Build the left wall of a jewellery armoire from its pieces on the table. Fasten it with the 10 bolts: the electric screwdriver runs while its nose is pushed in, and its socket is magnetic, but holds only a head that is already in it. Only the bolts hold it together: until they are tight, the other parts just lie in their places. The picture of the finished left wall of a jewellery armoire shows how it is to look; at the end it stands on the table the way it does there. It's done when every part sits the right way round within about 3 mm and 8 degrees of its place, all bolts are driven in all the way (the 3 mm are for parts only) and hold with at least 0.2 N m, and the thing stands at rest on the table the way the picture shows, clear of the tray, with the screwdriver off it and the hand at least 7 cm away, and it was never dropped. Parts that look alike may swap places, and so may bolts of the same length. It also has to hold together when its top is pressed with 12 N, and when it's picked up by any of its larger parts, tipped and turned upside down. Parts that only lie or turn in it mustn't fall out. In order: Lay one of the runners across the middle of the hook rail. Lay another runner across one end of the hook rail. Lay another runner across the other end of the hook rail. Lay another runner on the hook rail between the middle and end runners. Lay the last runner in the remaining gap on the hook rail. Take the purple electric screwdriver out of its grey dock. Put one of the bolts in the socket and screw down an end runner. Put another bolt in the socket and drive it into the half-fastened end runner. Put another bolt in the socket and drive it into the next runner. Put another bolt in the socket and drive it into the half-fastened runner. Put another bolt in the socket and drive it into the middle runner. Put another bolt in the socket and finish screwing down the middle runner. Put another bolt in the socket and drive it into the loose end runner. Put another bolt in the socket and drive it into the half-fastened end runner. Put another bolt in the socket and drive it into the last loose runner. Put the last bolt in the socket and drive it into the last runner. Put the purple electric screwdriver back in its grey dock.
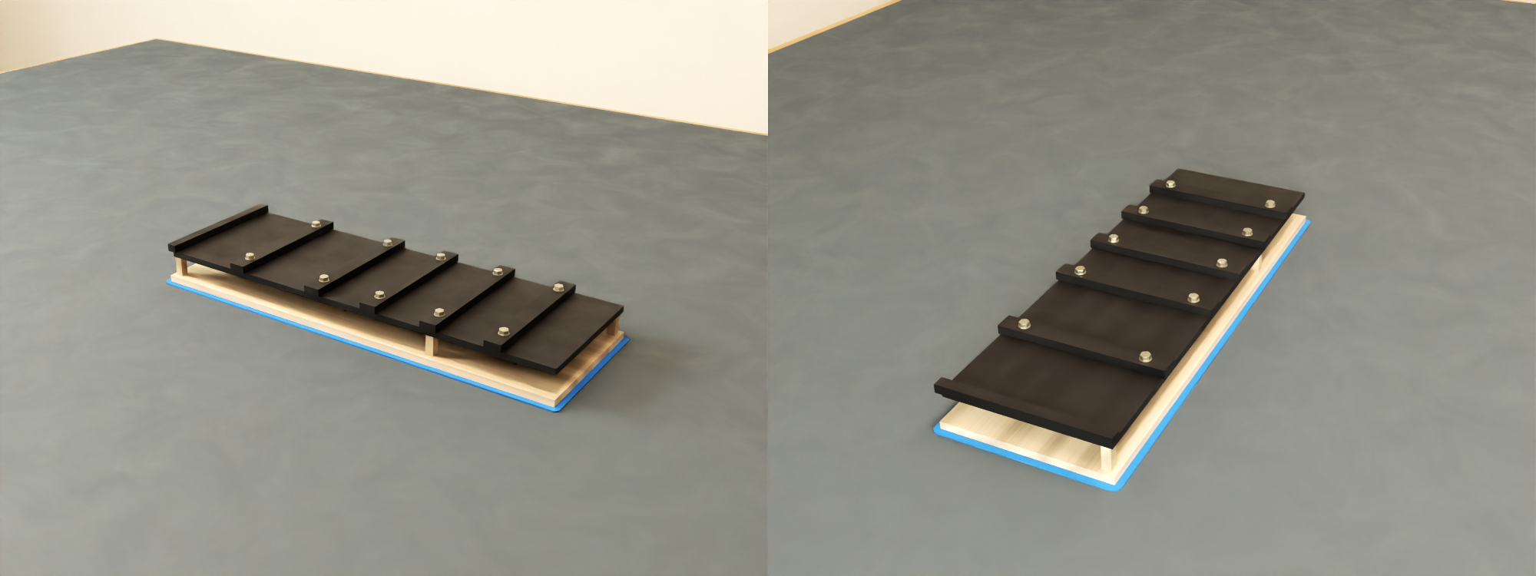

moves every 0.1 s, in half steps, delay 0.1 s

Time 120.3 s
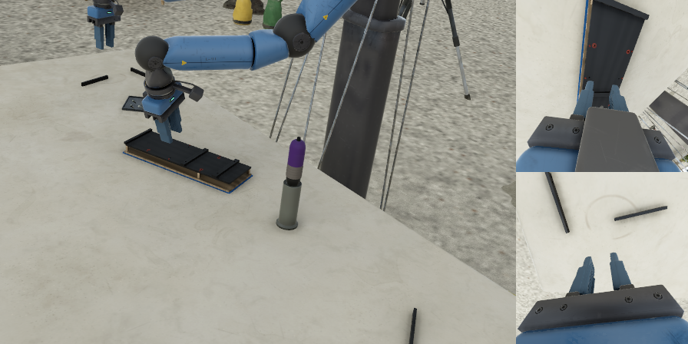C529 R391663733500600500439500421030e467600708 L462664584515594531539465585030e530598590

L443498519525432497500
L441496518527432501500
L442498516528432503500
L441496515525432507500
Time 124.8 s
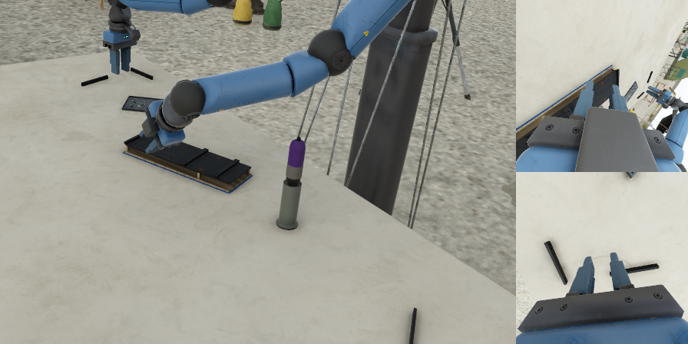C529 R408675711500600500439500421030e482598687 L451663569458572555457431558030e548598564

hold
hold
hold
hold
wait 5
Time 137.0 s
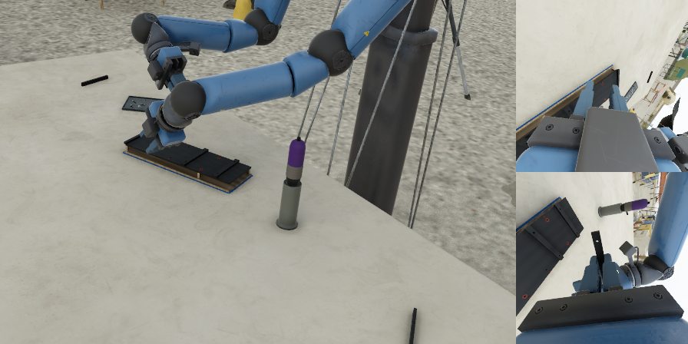C529 R473641579552552432532414459010e512614657 L452663569458572555457431558030e548598564

R478544526531484529500 L545498441486496489500
R469558537542478537500 L557498423486492489500
R462562539546476545500 L558498411486490489500
R458562538545476550500 L555498406489488489500
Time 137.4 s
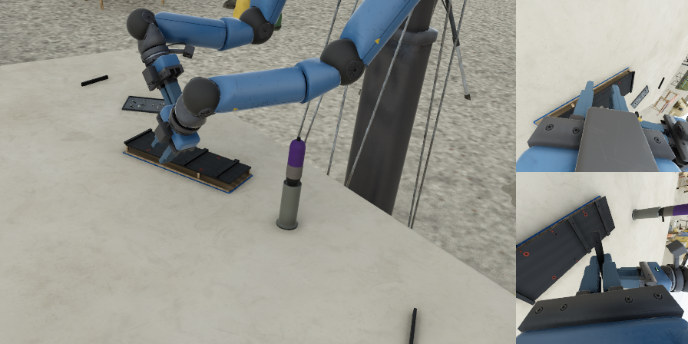C529 R467651585545578456556437446010e509612654 L462662554462581545449441562030e555602563

R455564539544476551500 L555502406490486490500
R452562539541476552500 L559506409490486490500
R456560534533478548500 L561504413490488490500
R465558526526480542500 L561502413490488490500
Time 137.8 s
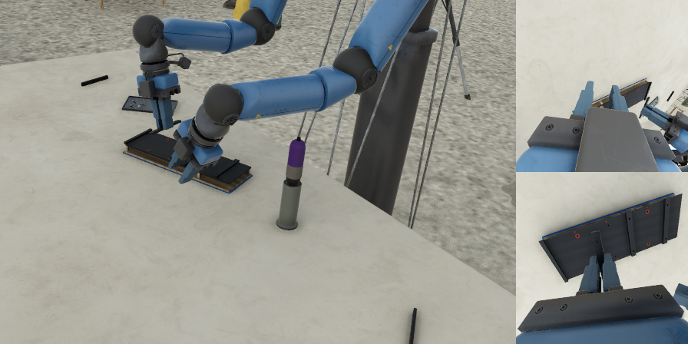C529 R457665593516598489581481445010e509612650 L475663534464587535438450561030e561604558

R479552517517488528500 L560502412490488490500
R491542508507494513500 L558500411490486487500
R498524503 L557502413490486487500
R500508500 L560504415491486488500
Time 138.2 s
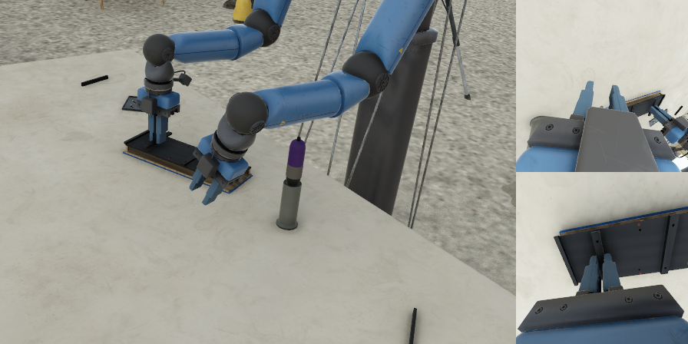C529 R453675597500600501587500451010e512612649 L488663515469592525429460557030e566605554

L566504414491488488500
L569504414491488488500
L572502416491486488500
L575500422491486488500
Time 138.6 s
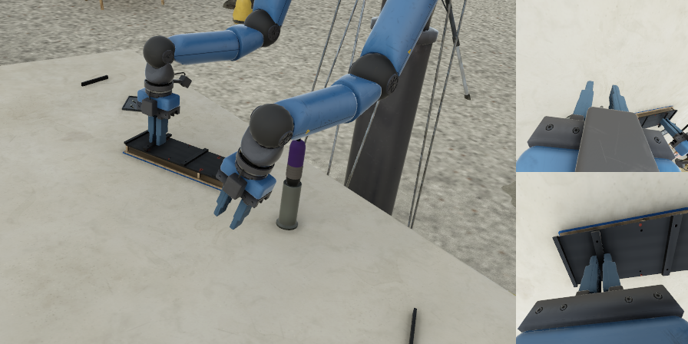C529 R453676597500600500587500451010e513613650 L503664496474595517420470552030e569604547

L579500430493486487500
L583502435493486487500
L589504437493486487500
L592508439494486485500
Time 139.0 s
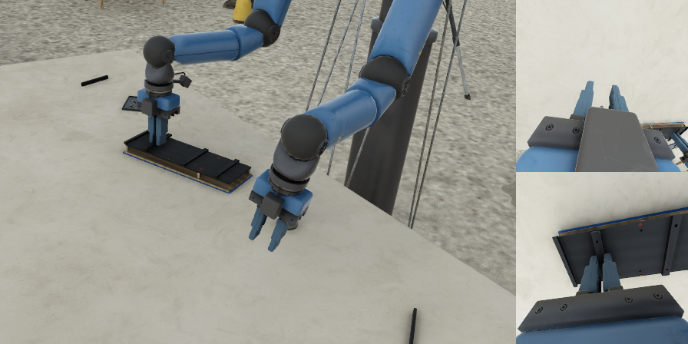C529 R453676597500600500587500451010e513613650 L520665480482598509413480544030e573603543

L594512446494486485500
L595514452494486485500
L597514459494486485500
L596512460494488488500
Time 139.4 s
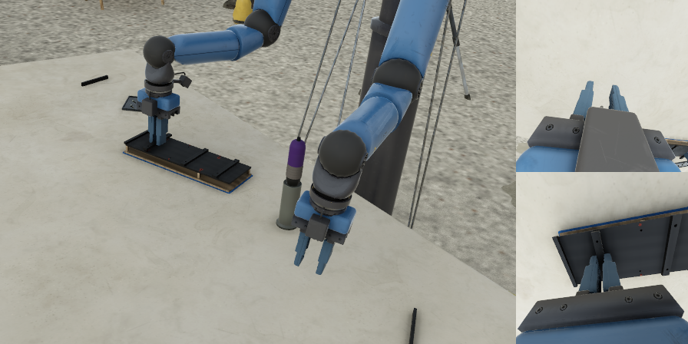C529 R453676596500600500587500451010e513613650 L541667468492600503407491535030e579603539

L590518461496490489500
L580524461497492490500
L556528467498494493500
L532526474
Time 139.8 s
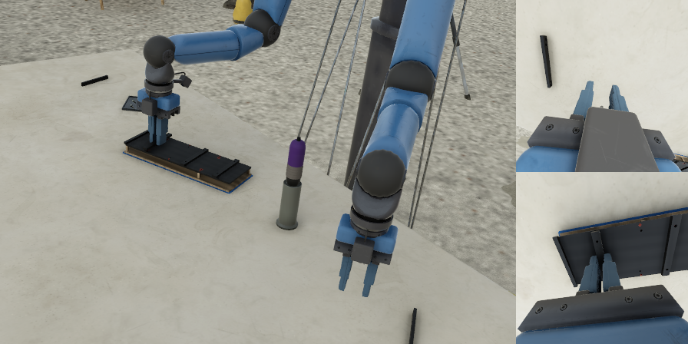C529 R453676597500600500587500451010e513613650 L560672460499600501404499528030e585602536

L515518487
hold
hold
hold
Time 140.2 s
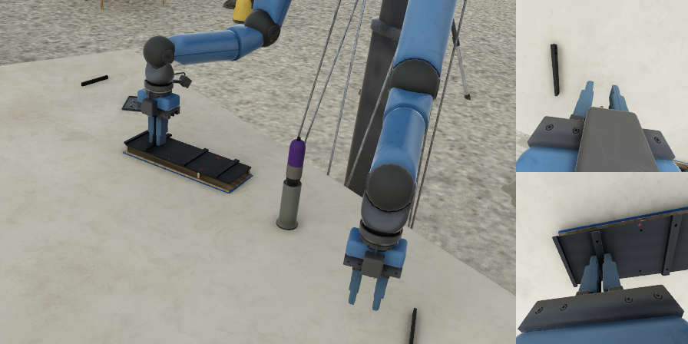C529 R453676596500600500587500451010e513613649 L563675457500600500404500528030e585600532

hold
hold
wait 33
R502502501
R502504501499502502500
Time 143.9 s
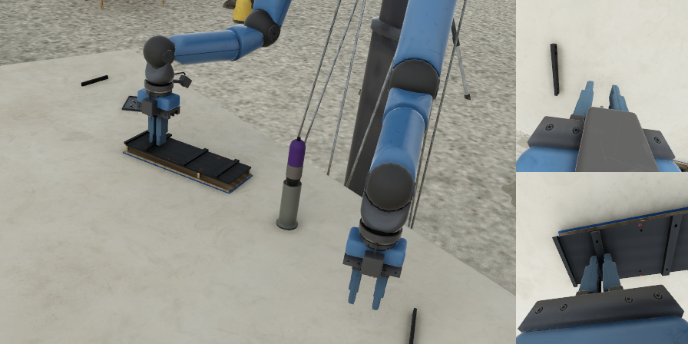C529 R453676596500600500587500451010e513613649 L563675457500600500404500528030e585600532

R502506501
R502504501500502500500
R502504501
hold
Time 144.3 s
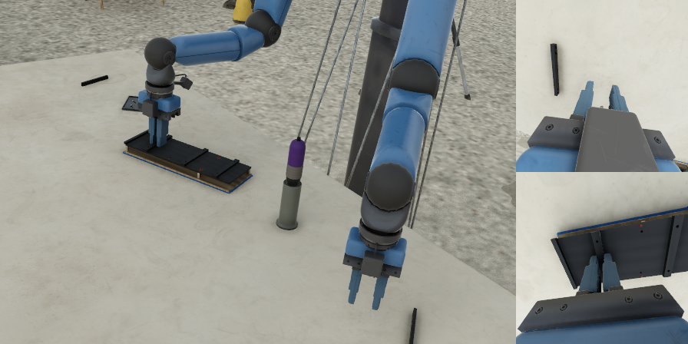C529 R454677597499600500587501450010e513613650 L563675458500600500404500528030e585600532

hold
R501500498
hold
hold
hold
R500502500
hold
hold
R501502498
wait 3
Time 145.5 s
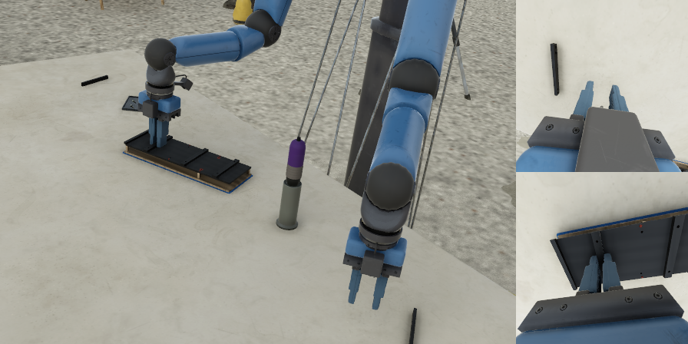C529 R454677597499600500587501450010e513613650 L563675458500600500404500528030e585600532

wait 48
R501502498500500500514 L501500498
R501502498500500500512 L512502494
L529504492
L551506486
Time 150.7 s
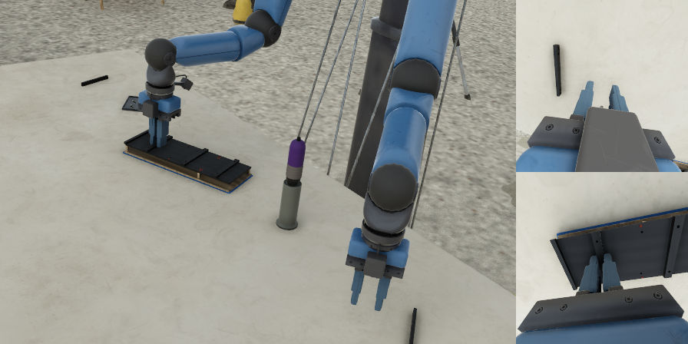C529 R454677597499600500587501450016e513613650 L565675457500600500404500528030e586600532

L569508480500502500500
L570510481
L561514486
L540520490
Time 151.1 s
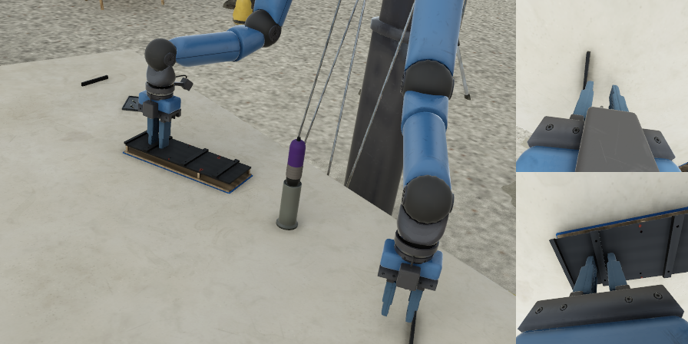C529 R454677596499600500587501450022e513613650 L579677453500600500404500529030e591599530

L519524495
R500484500 L504518498
R502460497498502499508 L496506499
R513446473493508487500 L492500501
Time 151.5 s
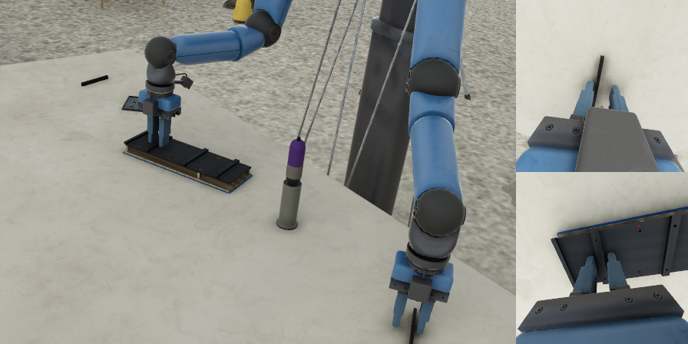C529 R454675596499600500587501450022e513613650 L583682452500600500404500529030e593597527

R528444443482518471500 L492498501
R537458415470526460500 L492500501
R546478397464530452500 L490500500
R551490391459530451500 L489500501
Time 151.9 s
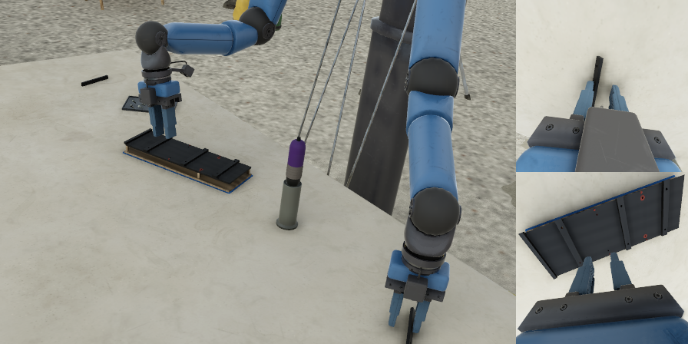C529 R461665582521596482575473440030e509611646 L581682452500600500404500529030e592597527

R548490391457530454500 L490498503
R539490409461526462500 L499498502
R527492435469522474500 L508496499
R515494464481514485500 L512498497
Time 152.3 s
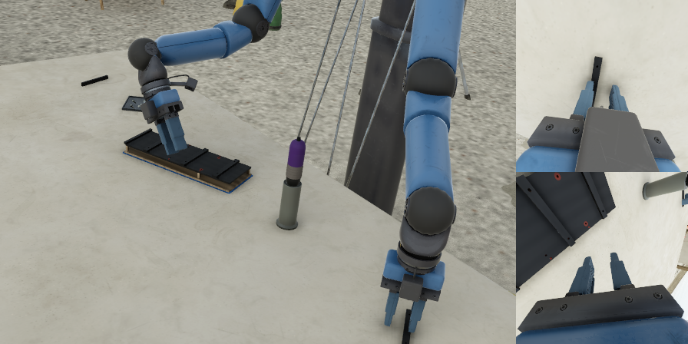C529 R470663561541577451549436441030e505608643 L579681452500600500404500529030e592597527

R507498485 L514502498
L512504497
R500500500 L508506496
L504508495
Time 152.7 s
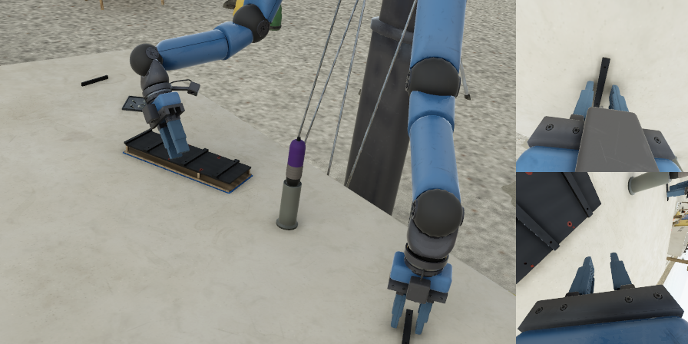C529 R471663558542572445544431442030e505608643 L582682452500600500404500529030e593597526

L501510498
hold
hold
hold
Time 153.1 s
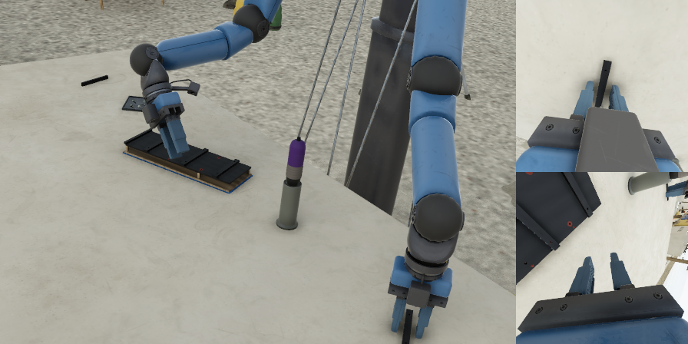C529 R471663558542572445544431442030e505608643 L582684451500600500404500529030e593595525

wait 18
L502502501
L502504501500500500470
hold
L502502501
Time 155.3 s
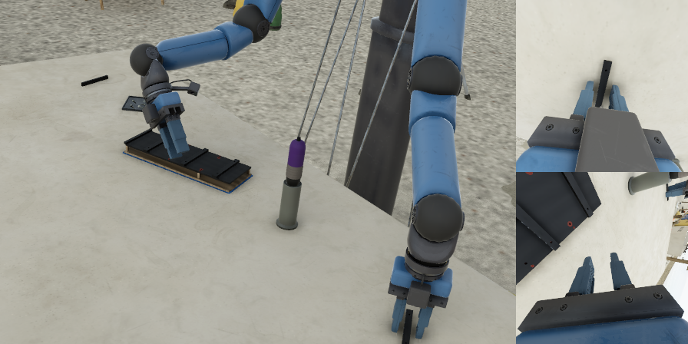C529 R471663558542572445544431443030e505608643 L583684451500600500404500529030e593595525

hold
hold
hold
hold
hold
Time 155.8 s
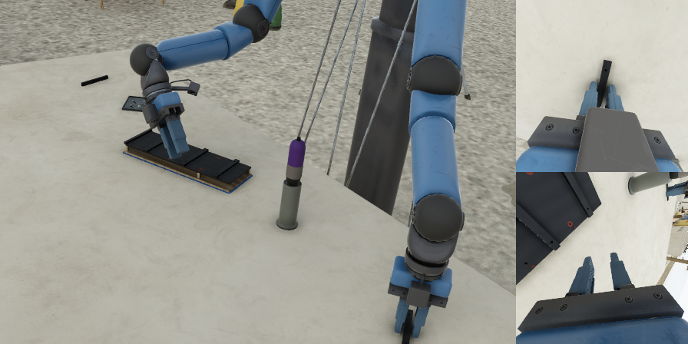C529 R471663558542572445544431443030e505608643 L583684451500600500404500529012e593595525

hold
L500488500
L498466499
L485444503500502503500
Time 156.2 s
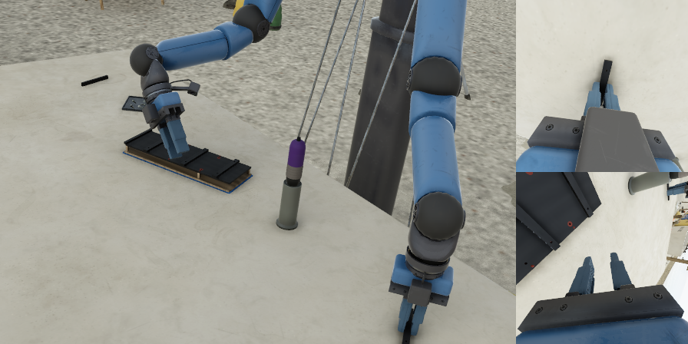C529 R471663558542572445544431442030e505608643 L583682451500600500404500529010e593596525

L462428516502506507500
L436438531503508510500
L414464543506510512500
L402480549506510515500
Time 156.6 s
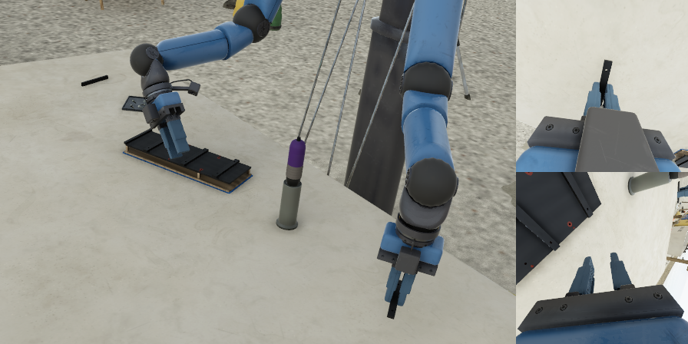C529 R471663558542572445544431443030e505608643 L573669456495600501406495533010e591601532

L398482548506510515500
L398482548508512516500
L401484547508512516500
L404484547508510516500
